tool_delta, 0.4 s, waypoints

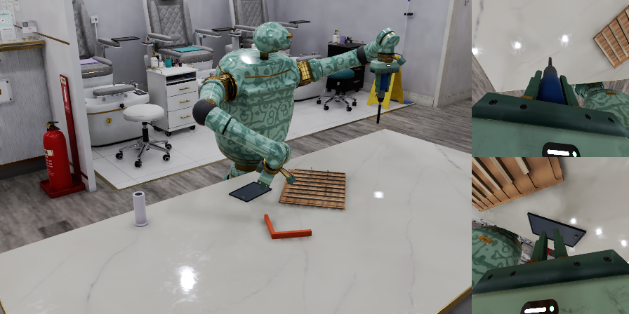R 100 758 1591, -19 82 55, -41 44 -80, 13. L 619 483 1950, 0 100 0, -95 0 -30, 34. Base. Camera 816, 0 38 93, 100 0 0

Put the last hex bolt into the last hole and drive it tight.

R451539512485480567500 L500500499500500500466 B500500500
